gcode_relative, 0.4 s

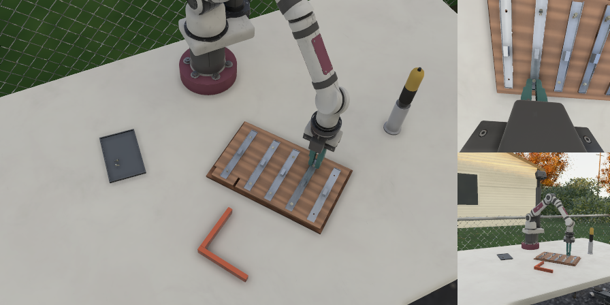R 426 113 37, 0 0 -100, -82 -57 0, 7. Camera 942 -367 1071, -51 23 -83, 42 91 0

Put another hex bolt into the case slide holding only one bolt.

G91 G1 X-1.2 Y0.7 Z-2.3 A0.0 B0.0 C0.0 S7.2
